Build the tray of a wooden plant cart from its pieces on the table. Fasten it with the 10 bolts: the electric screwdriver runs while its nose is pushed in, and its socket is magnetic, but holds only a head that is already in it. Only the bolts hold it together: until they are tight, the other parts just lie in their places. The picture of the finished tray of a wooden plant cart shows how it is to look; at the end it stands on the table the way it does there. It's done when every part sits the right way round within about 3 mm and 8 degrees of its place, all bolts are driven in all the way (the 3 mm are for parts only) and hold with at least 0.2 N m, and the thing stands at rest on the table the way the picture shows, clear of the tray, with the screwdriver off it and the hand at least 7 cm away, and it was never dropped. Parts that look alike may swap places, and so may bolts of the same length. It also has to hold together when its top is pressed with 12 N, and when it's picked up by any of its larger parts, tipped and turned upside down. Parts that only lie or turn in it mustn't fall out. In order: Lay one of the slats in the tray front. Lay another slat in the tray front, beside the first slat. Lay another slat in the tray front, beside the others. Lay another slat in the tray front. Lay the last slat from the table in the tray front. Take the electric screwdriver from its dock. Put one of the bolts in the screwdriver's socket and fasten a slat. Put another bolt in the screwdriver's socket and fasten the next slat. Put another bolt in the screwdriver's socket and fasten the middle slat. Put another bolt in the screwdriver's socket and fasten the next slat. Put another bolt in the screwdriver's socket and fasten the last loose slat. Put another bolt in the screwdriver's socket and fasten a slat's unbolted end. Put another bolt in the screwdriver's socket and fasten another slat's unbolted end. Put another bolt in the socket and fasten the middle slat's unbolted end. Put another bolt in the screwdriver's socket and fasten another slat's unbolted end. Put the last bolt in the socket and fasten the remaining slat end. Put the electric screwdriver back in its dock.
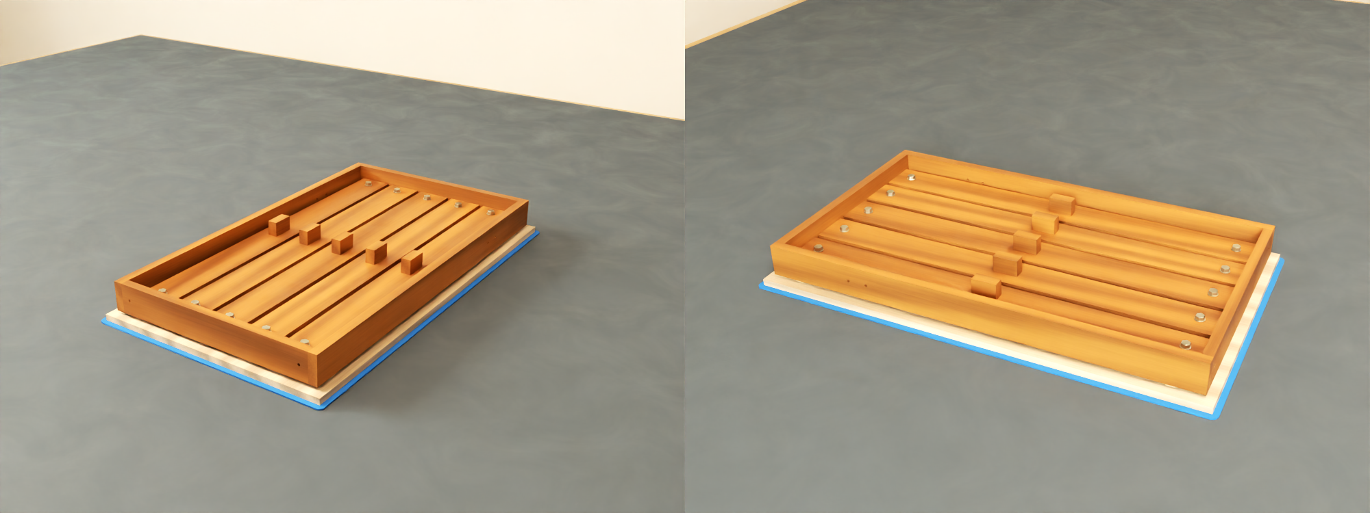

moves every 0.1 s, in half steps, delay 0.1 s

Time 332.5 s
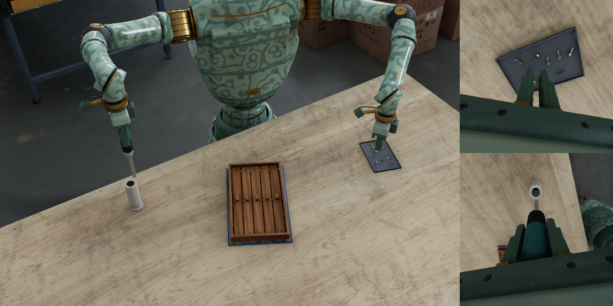C544 R406772551500600500469500595031e383728619 L604831594498600500541500591009e623746658

L497516501500502500500
L498530499500506500500
L496538498498506499500
L497538501498506499500
L499530502
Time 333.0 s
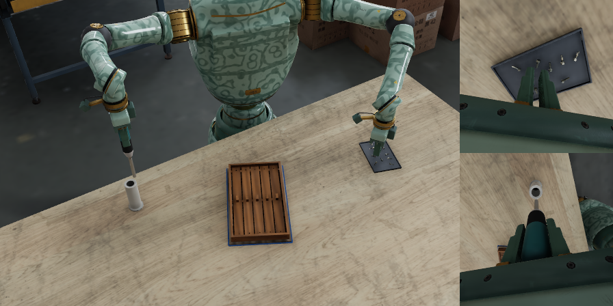C544 R406772551500600500469500595031e383728619 L603838594499600500544501590009e623749657

L500520500500502500500
L500512500
hold
hold
L499500502500500500497
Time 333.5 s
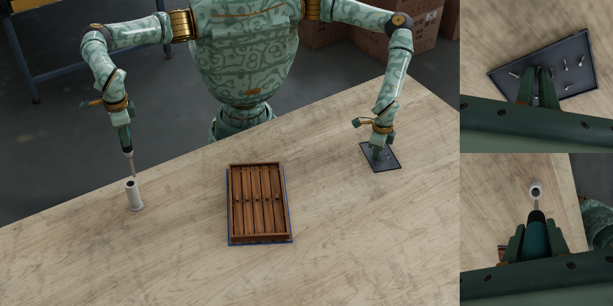C544 R406772551500600500469500595031e383728619 L603842594499600500545500589009e622752655

hold
hold
L500500500500500500497
hold
hold
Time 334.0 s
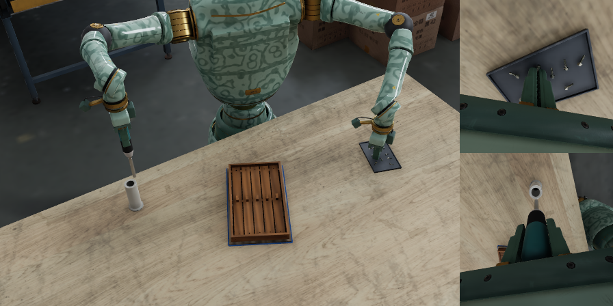C544 R406772551500600500469500595031e383728619 L603842594499600500545500589002e622752655

L501500503500500500504
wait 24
R504496502
R514496504 L500494500
R525494507 L500486500497502501500
R542492510 L498476499496508500500
R559490516 L495468496494518499500
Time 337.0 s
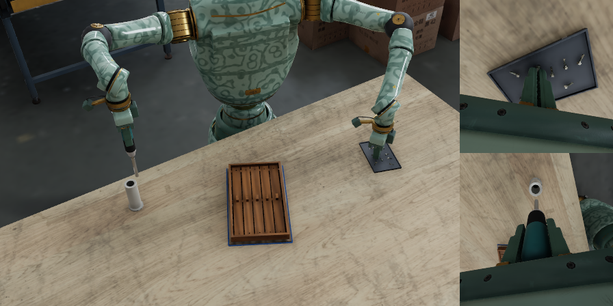C544 R409772551500600500469500595031e383727619 L603841594499600500546501589002e622751656

R574490520 L494462493490534498500
R586488523 L491456487485548495500
R592484524 L483454479478566495500
R595484523 L477458472475578491500e509490519
R593486522 L471462467473584486500
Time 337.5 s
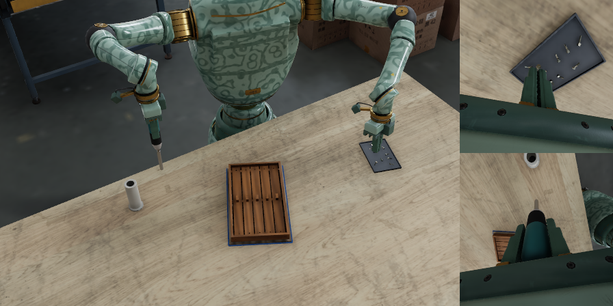C544 R429769556500600500469500595031e388725615 L601830591499599487576509564002e625748661

R590488523 L465466467471584482500
R591488521 L461474465470584478500
R594486520 L457476465470584473500
R594486520 L453480468469582466500e498504495
R595484523 L450480471468580464500
